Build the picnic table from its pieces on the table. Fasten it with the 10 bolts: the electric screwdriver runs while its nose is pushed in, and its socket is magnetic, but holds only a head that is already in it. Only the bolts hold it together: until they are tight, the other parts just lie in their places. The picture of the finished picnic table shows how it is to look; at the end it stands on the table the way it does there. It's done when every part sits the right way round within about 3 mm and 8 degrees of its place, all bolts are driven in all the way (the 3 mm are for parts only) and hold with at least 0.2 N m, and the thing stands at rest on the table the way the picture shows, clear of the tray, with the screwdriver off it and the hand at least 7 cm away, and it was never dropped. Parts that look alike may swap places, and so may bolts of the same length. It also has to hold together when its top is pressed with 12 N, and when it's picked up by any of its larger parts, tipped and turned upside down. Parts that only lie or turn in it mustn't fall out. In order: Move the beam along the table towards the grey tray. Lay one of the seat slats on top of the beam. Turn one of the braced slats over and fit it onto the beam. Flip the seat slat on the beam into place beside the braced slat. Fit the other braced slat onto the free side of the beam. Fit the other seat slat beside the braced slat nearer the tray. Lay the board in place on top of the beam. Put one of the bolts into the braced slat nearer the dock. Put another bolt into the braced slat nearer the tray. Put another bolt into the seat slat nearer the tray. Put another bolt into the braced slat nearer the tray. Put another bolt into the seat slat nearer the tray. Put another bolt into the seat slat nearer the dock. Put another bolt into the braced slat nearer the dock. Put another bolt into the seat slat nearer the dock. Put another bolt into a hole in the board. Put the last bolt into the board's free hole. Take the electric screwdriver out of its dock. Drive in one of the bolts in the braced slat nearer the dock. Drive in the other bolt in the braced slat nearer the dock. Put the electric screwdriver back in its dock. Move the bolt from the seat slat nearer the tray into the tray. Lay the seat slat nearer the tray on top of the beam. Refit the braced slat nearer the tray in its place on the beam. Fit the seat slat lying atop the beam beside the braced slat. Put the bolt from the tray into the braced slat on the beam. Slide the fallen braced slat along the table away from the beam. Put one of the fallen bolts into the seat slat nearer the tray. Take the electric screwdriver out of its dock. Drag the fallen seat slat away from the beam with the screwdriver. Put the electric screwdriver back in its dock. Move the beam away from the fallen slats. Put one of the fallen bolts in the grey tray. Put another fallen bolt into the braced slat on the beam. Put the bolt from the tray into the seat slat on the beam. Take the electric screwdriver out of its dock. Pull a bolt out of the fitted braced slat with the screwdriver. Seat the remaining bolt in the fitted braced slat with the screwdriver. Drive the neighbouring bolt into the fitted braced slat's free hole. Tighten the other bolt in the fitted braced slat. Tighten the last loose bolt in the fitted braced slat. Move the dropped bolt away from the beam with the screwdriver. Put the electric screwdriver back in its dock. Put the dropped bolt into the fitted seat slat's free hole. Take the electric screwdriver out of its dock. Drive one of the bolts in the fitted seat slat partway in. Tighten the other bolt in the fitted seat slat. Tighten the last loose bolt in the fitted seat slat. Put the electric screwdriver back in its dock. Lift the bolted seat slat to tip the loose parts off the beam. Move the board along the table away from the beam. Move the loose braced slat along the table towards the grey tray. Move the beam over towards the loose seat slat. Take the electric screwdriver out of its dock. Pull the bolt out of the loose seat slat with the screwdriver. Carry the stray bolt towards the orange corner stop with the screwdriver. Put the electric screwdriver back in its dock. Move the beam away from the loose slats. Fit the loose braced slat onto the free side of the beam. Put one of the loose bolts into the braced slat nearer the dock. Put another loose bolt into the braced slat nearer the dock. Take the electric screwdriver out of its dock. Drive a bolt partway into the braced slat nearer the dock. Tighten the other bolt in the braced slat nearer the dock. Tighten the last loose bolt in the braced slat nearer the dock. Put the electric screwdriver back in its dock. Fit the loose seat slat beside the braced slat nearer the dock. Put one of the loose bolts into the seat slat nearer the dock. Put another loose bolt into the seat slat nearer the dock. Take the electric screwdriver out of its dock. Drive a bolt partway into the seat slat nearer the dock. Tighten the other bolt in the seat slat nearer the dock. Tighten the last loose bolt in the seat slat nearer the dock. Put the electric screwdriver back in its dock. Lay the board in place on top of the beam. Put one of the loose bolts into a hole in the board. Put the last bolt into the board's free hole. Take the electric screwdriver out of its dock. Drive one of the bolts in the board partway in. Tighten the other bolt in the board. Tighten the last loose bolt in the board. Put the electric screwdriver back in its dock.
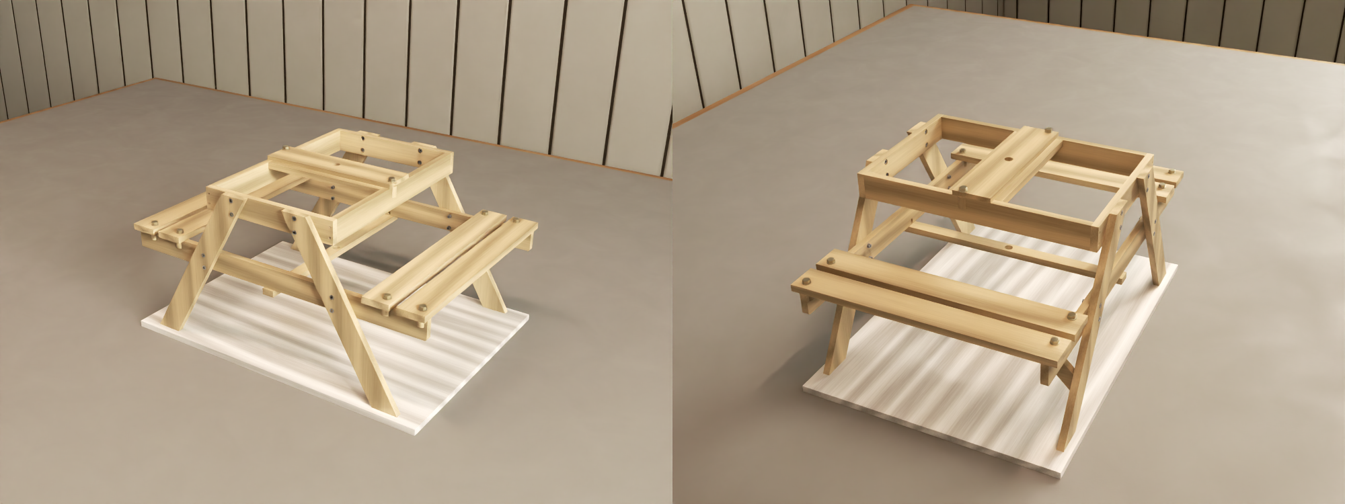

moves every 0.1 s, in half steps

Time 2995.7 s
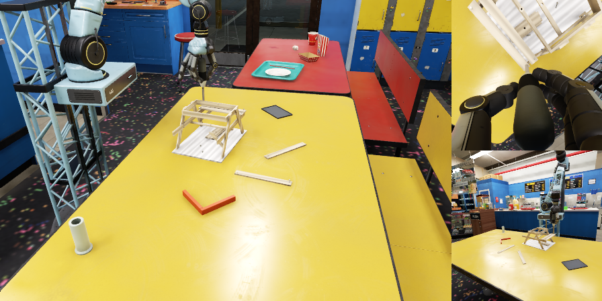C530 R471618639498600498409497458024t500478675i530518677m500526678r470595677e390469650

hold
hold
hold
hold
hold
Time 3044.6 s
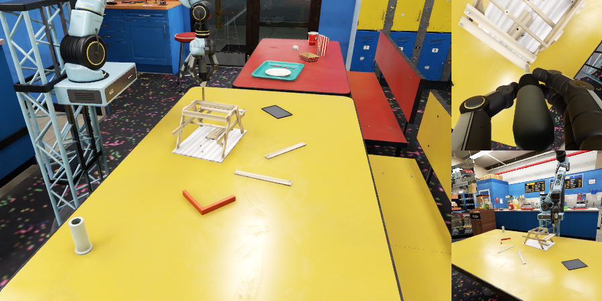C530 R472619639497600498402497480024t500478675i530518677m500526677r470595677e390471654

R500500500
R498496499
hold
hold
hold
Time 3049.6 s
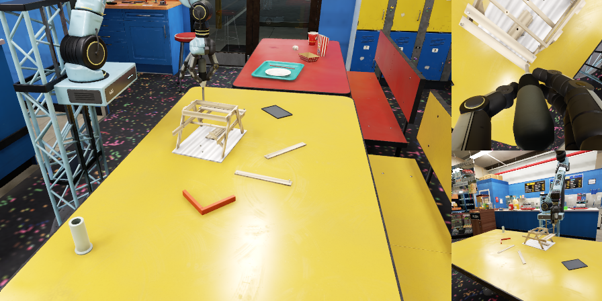C530 R472618639497600498402497480024t500478675i530518677m500526677r470595677e390470654

hold
hold
hold
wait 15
R500496500
hold
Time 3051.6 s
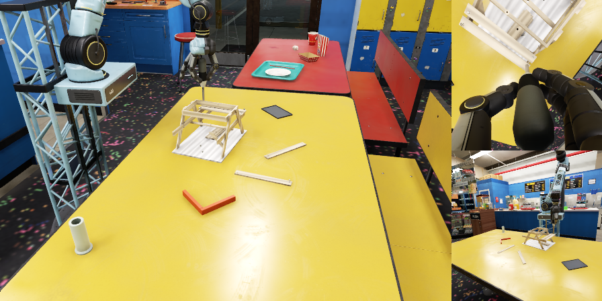C530 R472618639497600498402497480024t500478675i530518677m500526677r470595677e390470654

hold
hold
hold
hold
hold
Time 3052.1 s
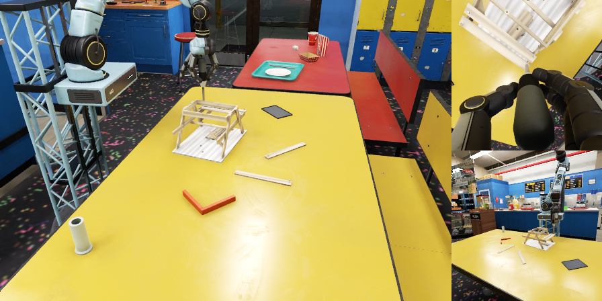C530 R472618639497600498402497480024t500478675i530518677m500526677r470595677e390470654

hold
hold
hold
hold
hold
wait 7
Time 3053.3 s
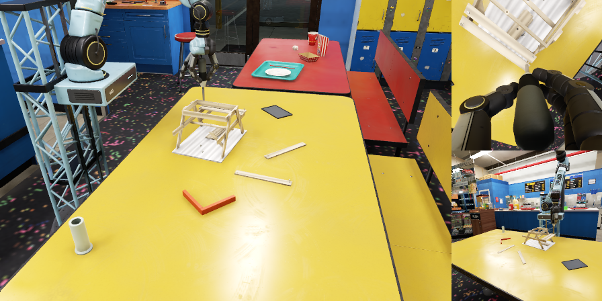C530 R472618639497600498402497480024t500478675i530518677m500526677r470595677e390470654

hold
hold
hold
hold
hold
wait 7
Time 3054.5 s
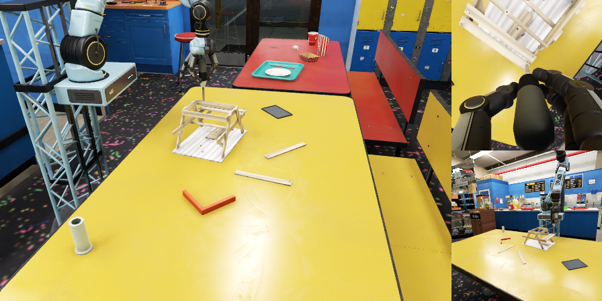C530 R472618639497600498402497480024t500478675i530518677m500526677r470595677e390470654

hold
hold
hold
hold
hold
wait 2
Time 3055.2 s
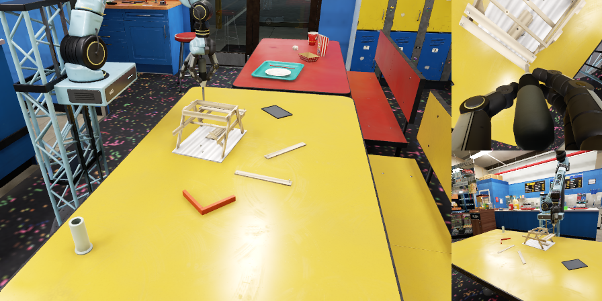C530 R472618639497600498402497480024t500478675i530518677m500526677r470595677e390470654

hold
hold
hold
hold
hold
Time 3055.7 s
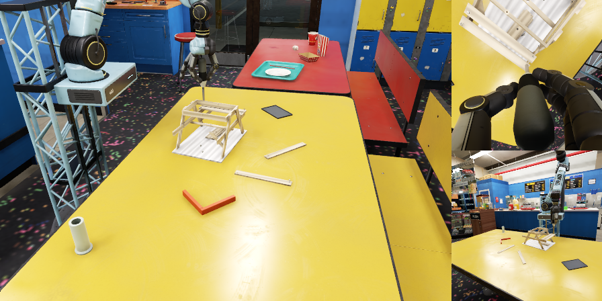C530 R472618639497600498402497480024t500478675i530518677m500526677r470595677e390470654

hold
R498498499
hold
hold
R500500500
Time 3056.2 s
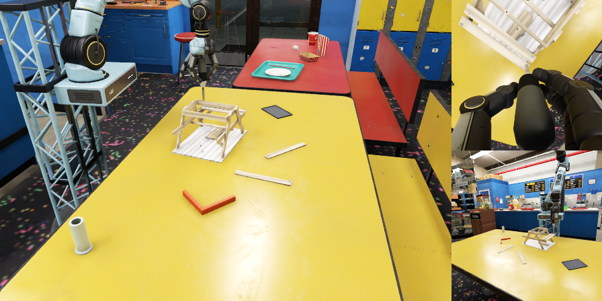C530 R472618639497600498402497480024t500478675i530518677m500526677r470595677e390470654

hold
hold
hold
hold
R501498498
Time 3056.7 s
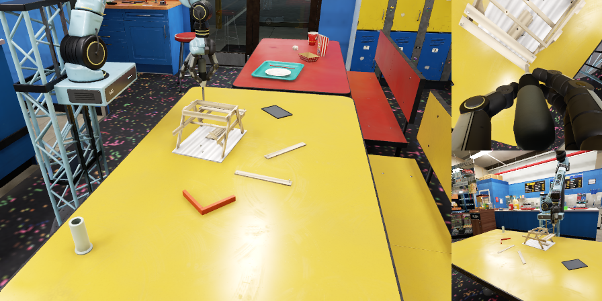C530 R472618639497600498402497480024t500478675i530518677m500526677r470595677e390470654

R503498486510500503500e516500488
R505498469524500506500e535500473
R508500455533500506500e550506470
R509504453537500506500t500523490e562516477
R510506456537500506500e575528488
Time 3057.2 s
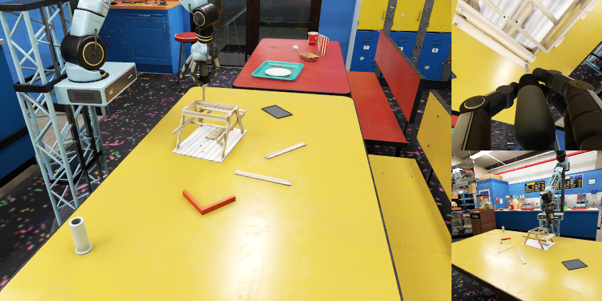C530 R474618631492597523402497479024t500478675i530518677m500526677r470595677e399472649

R510508456536500508500e582538494
R505504469525500504500
R502496488511500501500
R496484503500500500500e489490492
R497478510492500498500
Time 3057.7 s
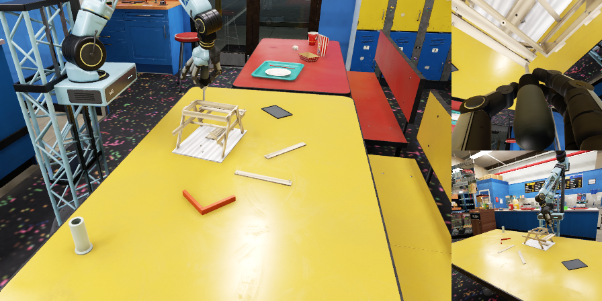C530 R475617627490593536402497479024t500478675i530518677m500526677r470595677e409476647

R498482508
hold
hold
hold
R498498499
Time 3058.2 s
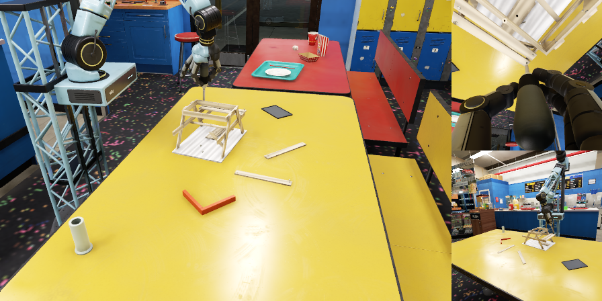C530 R475616627490594534402497479024t500478675i530518677m500526677r470595677e406474647

hold
hold
hold
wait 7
R503494499498494499500m500479493
R508490498498488499500
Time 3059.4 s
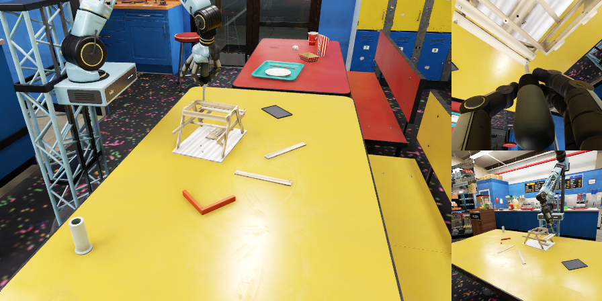C530 R475616627490594533403498476024t500478675i530518677m500526678r470595677e406474647

R515488497497476496500
R522488493498464492500
R532490490498450490500
R538492489499442488500
R541496490498440487500
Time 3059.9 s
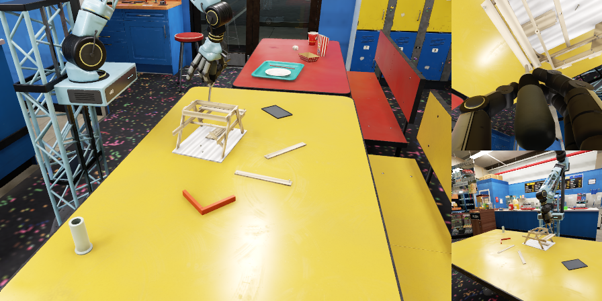C530 R483614625485595526422505438024t500478675i530518677m500526678r470595677e410476646

R539496491498440487500
R539494491498438487500
R540494489498438487500
R538494489498440487500e514506499
R537494490498440487500
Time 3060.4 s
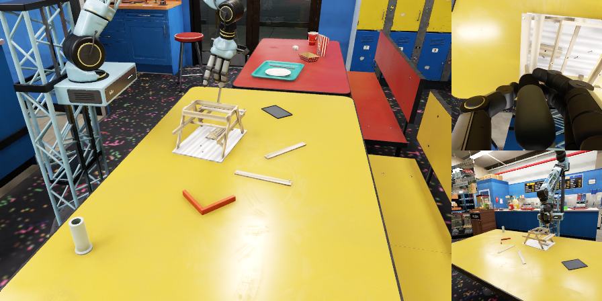C530 R493613622484598515470509405024t500479675i530518677m500526678r470595677e415478644

R539494491497440485500
R538494489497438485500
R535494489498438487500
R537494490498440487500
R537496490498440487500
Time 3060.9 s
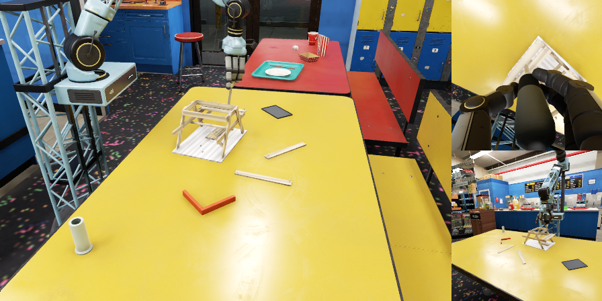C530 R504612620490599505528508404024t500478675i530518677m500526678r470595677e418478641

R537494490499440486500
R535494489499438486500e502498488
R533496488498440487500
R532498492498446487500
R529502493497452489500
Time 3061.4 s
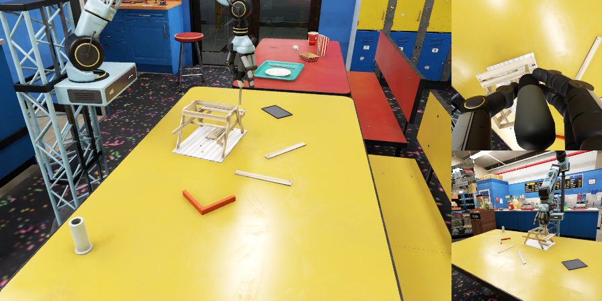C530 R513612617499600501572501430024t500478675i530518677m500526678r470595677e420478637

R520508492498466492500
R512514495500480496500
R505512496502490496500
R501506498
R497502501
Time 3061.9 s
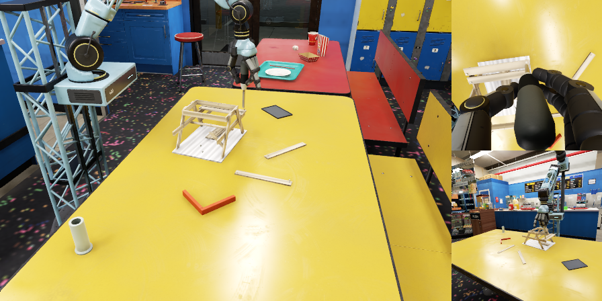C530 R516615616503600500584498445024t500478675i530518677m500526678r470595677e422479635

hold
hold
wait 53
R501498503
R503498506498500499500
R504498509496500498500
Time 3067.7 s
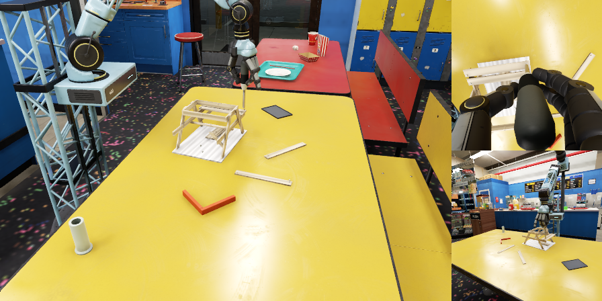C530 R516616617503600500583497445024t500478675i530518677m500526678r470595677e422479635

R503500511
R501500507498500499500
hold
hold
R500498500m500478492
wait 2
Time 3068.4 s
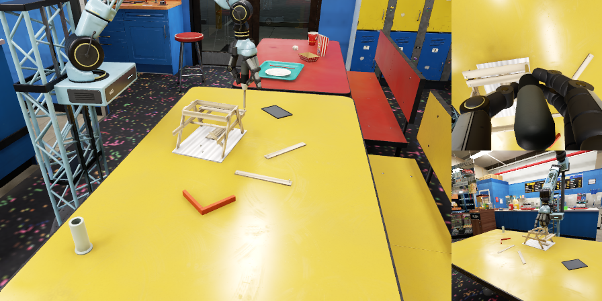C530 R517616618504600498583496445024t500478675i530518677m500526678r470595677e422479637

hold
hold
hold
hold
R499498502
R499500502
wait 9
R498498499
R498500499
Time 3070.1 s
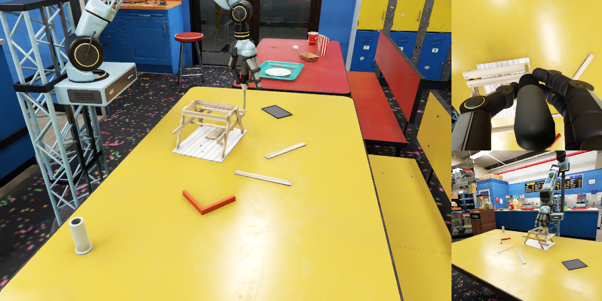C530 R516617618504600498583496445024t500478675i530518677m500526678r470595677e422480637

hold
R500500500
R498500499
R498500499
R498500499500514500500
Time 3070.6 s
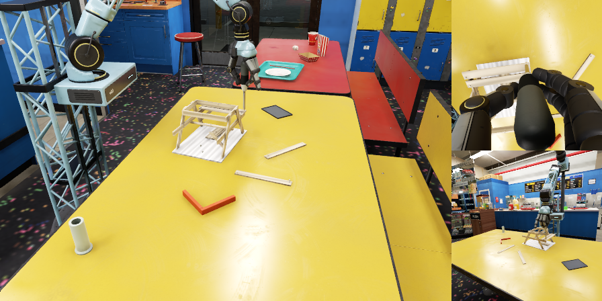C530 R516617618504600498583496445024t500478675i530518677m500526678r470595677e422480637

R499500502500528500500
R497498505500536500500
R497498505500538500500
R498498504500536500500
R499498502500536500500
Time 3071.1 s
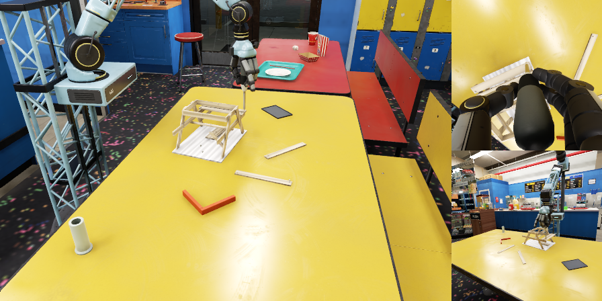C530 R516617619503600497565496424024t500478675i530518677m500526678r470595677e422481642

R498498504500536500500
R498498504500534500500
R499498502500508500500
R502498496500480500500
R501498494500466500500
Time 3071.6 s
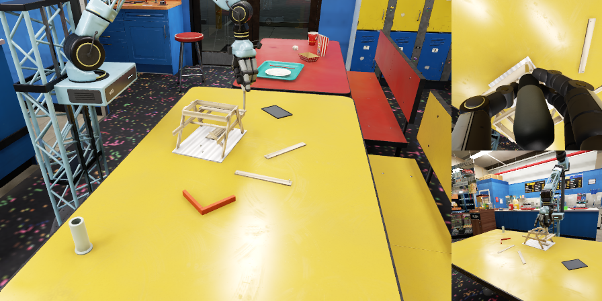C530 R516617620503600497548496412024t500478675i530518677m500526678r470595677e422482643

R501498494500462500500
R500498496500462500500
R500498496500462500500e500496487
R500498496500464500500
R501498498500464500500
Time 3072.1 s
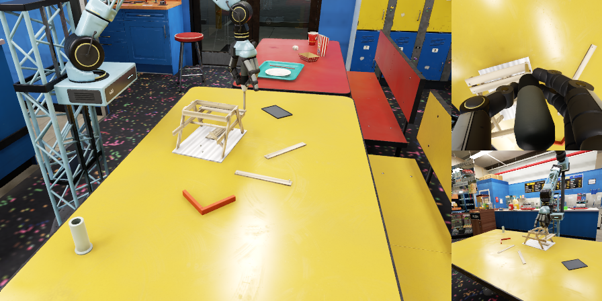C530 R516617618504600498578496437024t500478675i530518677m500526678r470595677e422480639

R501498498500464500500
R502498496500464500500
R504498497500464500500
R504498497500464500500
R504498497500464500500
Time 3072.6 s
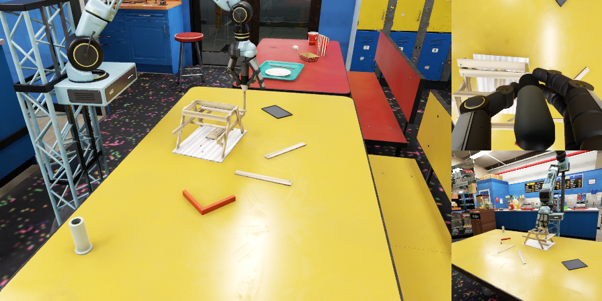C530 R517617618504600499594496467024t500478675i530518677m500526678r470595677e422479633

R504498497500464500500
R504498497502464501500
R502498496500466500500
R498498499500490500500
R495498502500520500500
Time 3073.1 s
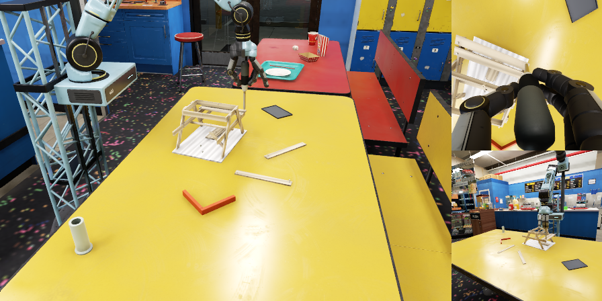C530 R517617617504600501600496494024t500478675i530518677m500526678r470595677e423479629

R496498503500536500500
R497498501500538500500
R497498501500538500500
R496498503500538500500
R495496504500536500500
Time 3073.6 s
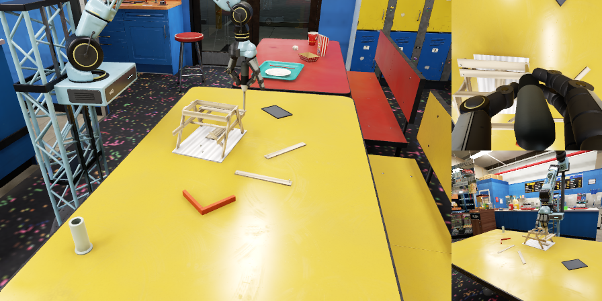C530 R517618618504600499592496460024t500478675i530518677m500526678r470595677e422479634

R496496503500534500500e497504523
R499498502500522500500
hold
hold
hold
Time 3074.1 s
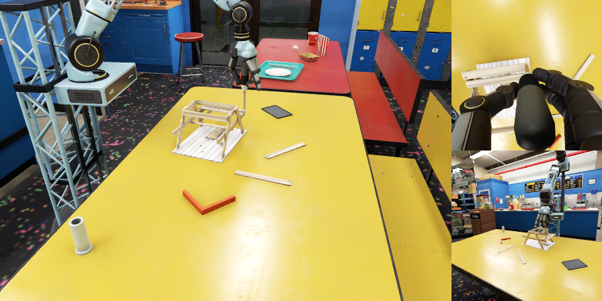C530 R516618618504600498584496445024t500478675i530518677m500526678r470595677e422480637

hold
hold
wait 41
R498494499
hold
hold
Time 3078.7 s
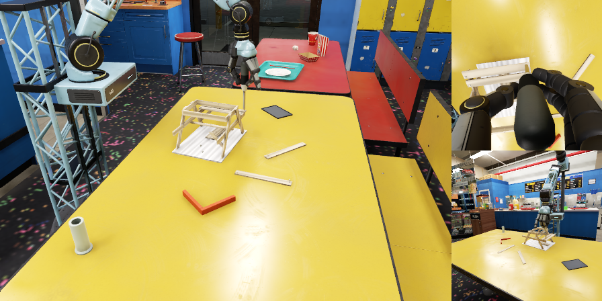C530 R516617618504600498584496445024t500478675i530518677m500526678r470595677e422480637

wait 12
R499498497
hold
R499498497
hold
hold
R498496499
hold
hold
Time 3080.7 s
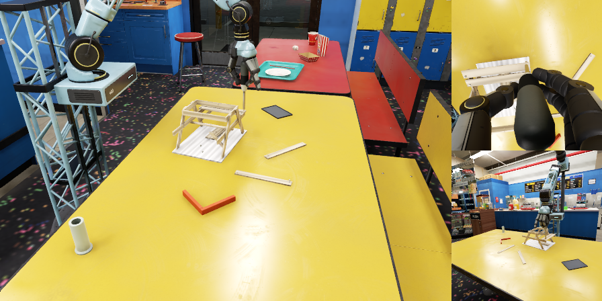C530 R516617618504600498584496445024t500478675i530518677m500526678r470595677e422480637

hold
hold
hold
hold
hold
hold
hold
hold
hold
hold
hold
hold
hold
hold
hold
hold
hold
R500498500
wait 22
R500498500
R502498501
hold
hold
hold
hold
hold
hold
hold
hold
hold
hold
hold
hold
hold
hold
hold
hold
hold
hold
hold
hold
R498496499
R496496498
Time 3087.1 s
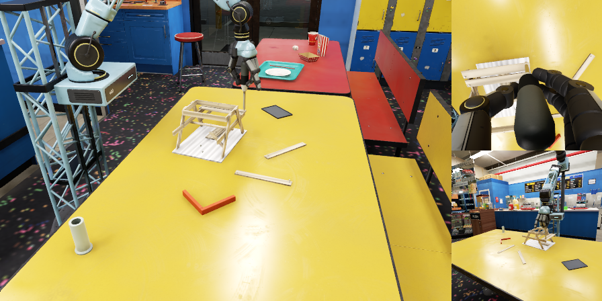C530 R516617618504600498584496445024t500478675i530518677m500526678r470595677e422480637

hold
hold
R500498500
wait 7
R500498500
hold
hold
hold
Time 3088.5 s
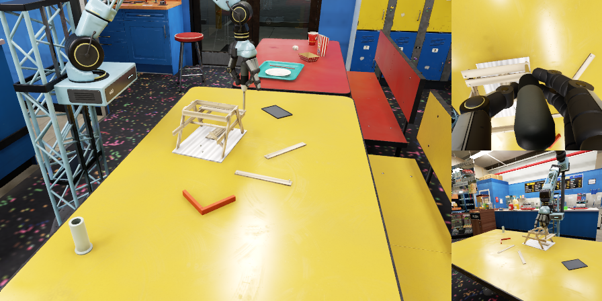C530 R516617618504600498584496445024t500478675i530518677m500526678r470595677e422480637

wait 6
Rt500522491
hold
hold
Rt500523490
hold
hold
hold
R500498500
hold
R500500500
R500502500
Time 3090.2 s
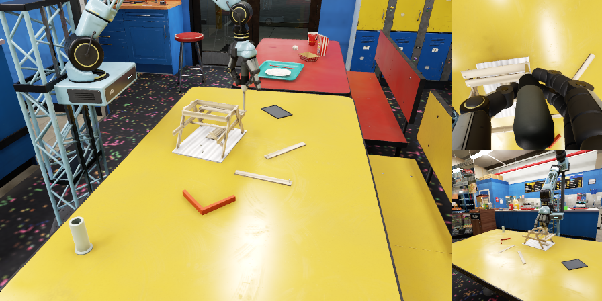C530 R516618618504600498584496445024t500478675i530518677m500525678r470595677e422480637

R500502500
hold
hold
hold
hold
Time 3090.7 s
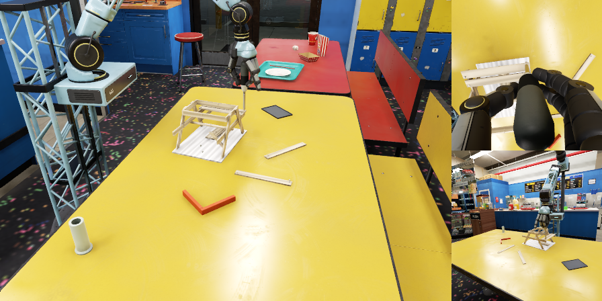C530 R516618618504600498584496445024t500478675i530518677m500525678r470595677e422480637

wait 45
R500500500
R500498500
hold
hold
hold
hold
hold
hold
R500498500
R499498502
hold
hold
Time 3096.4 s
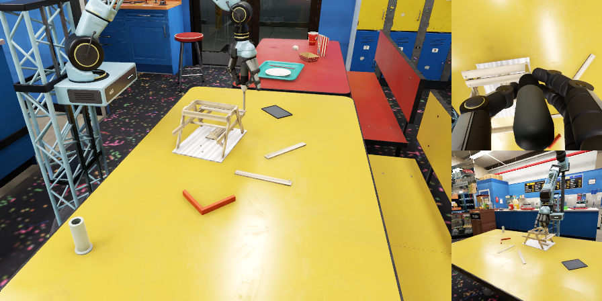C530 R516618618504600498584496445024t500478675i530518677m500525678r470595677e422480637

hold
hold
hold
hold
hold
hold
hold
hold
hold
hold
R500498500
R500500500
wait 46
R501500498501494498500
R502498496501466498500
R504498493500440500500
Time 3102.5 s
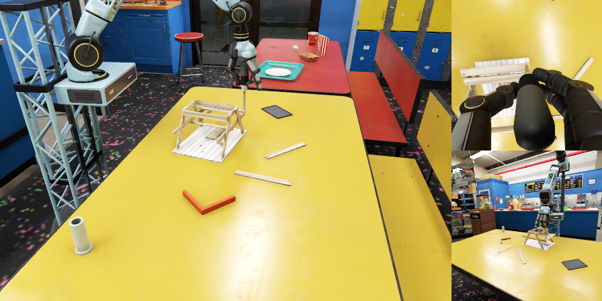C530 R516618618504600499589496455024t500478675i530518677m500525678r470595677e422479635

R504498493500428500500
R505500496500426500500
R506500497500426500500
R505500498500442500500
R500500500500496500500
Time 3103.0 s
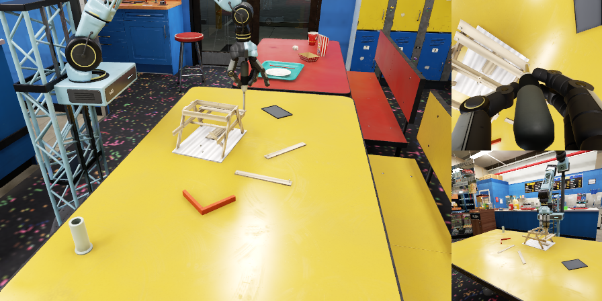C530 R518618617504600501598496518024t500478675i530518677m500525678r470595677e424478625

R495500502500548500500e497504528
R494500503500570500500
R494500503500574500500
R495500502501576498500
R495500504500574500500
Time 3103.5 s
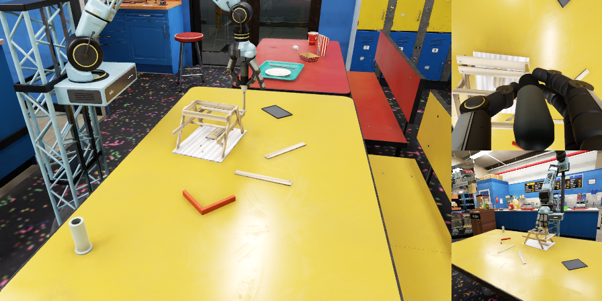C530 R516618617504600499592496460024t500478675i530518677m500525678r470595677e422479633

R495500504500572500500
R497500505500574500500e498512546
R497500505500574500500
R498500508500572500500
R499500506500572500500
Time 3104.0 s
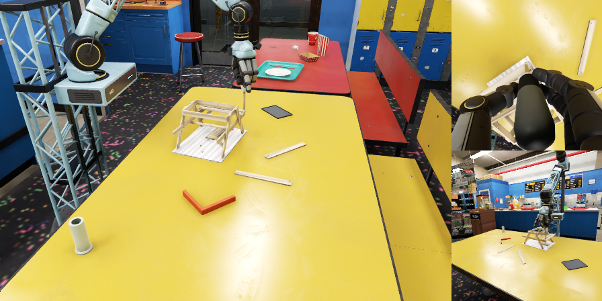C530 R516618619503600497545496411024t500478675i530518677m500525678r470595677e422482644

R499500506500560500500
R501500503498506499500
R500500496498452499500
R499500488500428500500
R501498489500424500500
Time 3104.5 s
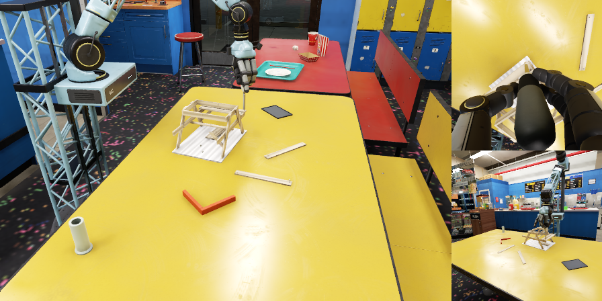C530 R515618619503600497550496414024t500478675i530518677m500525678r470595677e422482643

R504498493500426500500e503490465
R503498495500434500500
R502498496500460500500
hold
hold
